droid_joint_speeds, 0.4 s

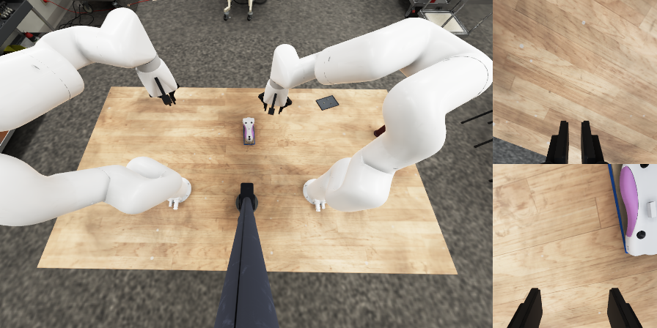R joints 64 1 -35 132 1 47 -138, 444 -123 135, 0 0 -100, 26 97 0, 63. L joints 26 -34 -20 140 -11 72 -139, 378 317 261, 0 0 -100, -46 89 0, 12. Camera -104 1 782, 36 0 -93, 1 -100 0

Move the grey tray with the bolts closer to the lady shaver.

[-0.31, 0.00, -0.20, -0.04, -0.01, 0.05, 0.07, 0.00, 0.00, 0.00, 0.00, 0.00, 0.00, 0.00, 0.00, 0.87]
